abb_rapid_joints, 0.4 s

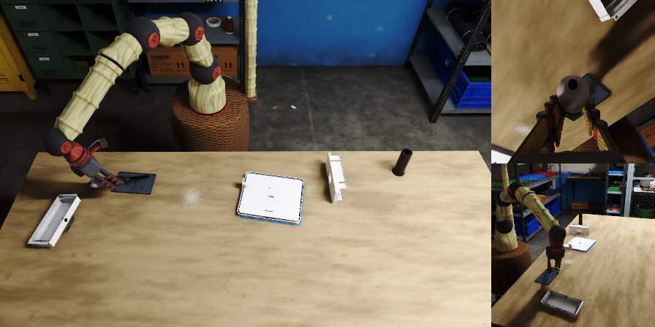R joints 33 19 40 57 6 83 15, 533 -297 852, -24 27 -93, -76 -65 1, 29. Torso joints 46. Base. Camera 1373 171 1893, -66 0 -75, 0 100 0
MoveAbsJ [33.2,19.4,40.4,57.2,5.6,83.3,14.8], vmax, fine, tool0;
g_MoveTo 28.9;
Set_torso [45.5];
Set_base [0.0,0.0,0.0];

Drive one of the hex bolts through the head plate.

MoveAbsJ [33.2,19.3,40.5,57.4,5.7,83.0,14.6], vmax, fine, tool0;
g_MoveTo 0.1;
